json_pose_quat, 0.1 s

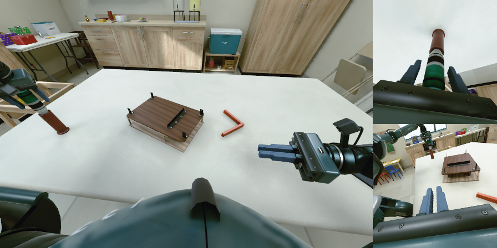R 315 -178 154, 17 96 -23, 98 -18 0, 9. L 445 635 164, 25 24 -94, -70 71 -1, 62. Base. Head 6 45. Camera 110 9 441, 70 7 -71, 10 -99 0
{"right": {"position": [0.315, -0.178, 0.154], "rotation": [0.398, -0.602, -0.503, -0.477], "gripper": 0.009}, "left": {"position": [0.445, 0.635, 0.164], "rotation": [0.162, -0.375, 0.911, 0.063], "gripper": 0.062}, "base": [0.000, 0.000, 0.000], "head": [0.104, 0.784]}

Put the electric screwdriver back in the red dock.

{"right": {"rotation": [0.398, -0.601, -0.503, -0.478], "gripper": 0.010}, "left": {"position": [0.446, 0.634, 0.183]}, "head": [0.107, 0.787]}
